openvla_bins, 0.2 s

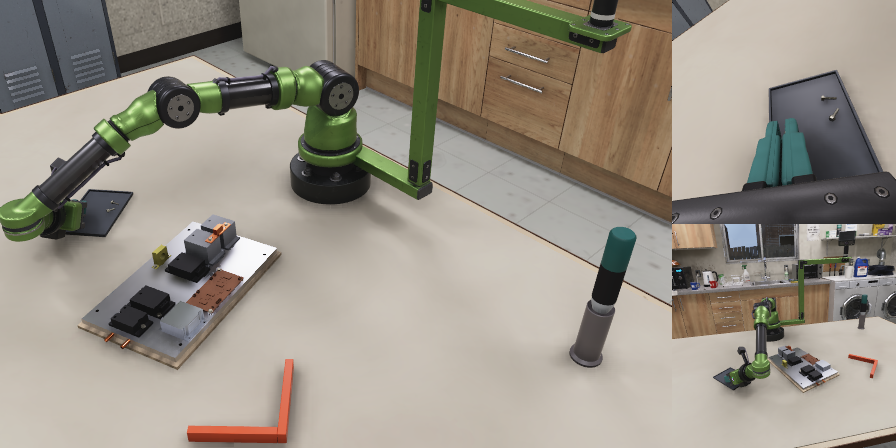R -504 -32 1286, 2 -11 99, 99 15 0, 6. Camera 757, 0 -81 -59

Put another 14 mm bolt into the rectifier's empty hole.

131 120 116 120 126 120 0
